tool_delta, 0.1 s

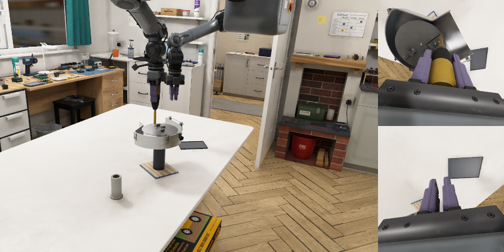R -56 400 1577, 0 100 0, 94 0 35, 13. L -127 340 1314, 1 100 0, 16 0 99, 36. Base. Camera 652, 2 33 94, 100 -6 0

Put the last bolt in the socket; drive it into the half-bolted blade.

R500500500 L500500504499501500491
